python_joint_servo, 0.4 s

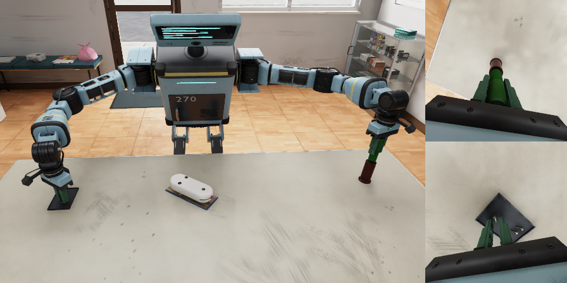R joints 104 60 -80 71 -96 82 44, 563 -502 23, 0 0 -100, -56 -83 0, 14. L joints 120 70 -81 52 85 -96 2, 495 680 150, 1 0 -100, 34 -94 0, 30. Torso joints 353. Camera 1402 -4 785, -84 5 -54, 6 100 0
right.servo_j([1.816, 1.056, -1.398, 1.237, -1.679, 1.438, 0.764])
right.gripper.move(0.014)
left.servo_j([2.092, 1.230, -1.405, 0.916, 1.480, -1.677, 0.028])
left.gripper.move(0.030)
torso.move(0.353)

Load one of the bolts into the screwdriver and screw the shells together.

right.servo_j([1.813, 1.071, -1.397, 1.268, -1.678, 1.441, 0.780])
right.gripper.move(0.013)
left.servo_j([2.092, 1.229, -1.406, 0.916, 1.478, -1.678, 0.028])
left.gripper.move(0.000)
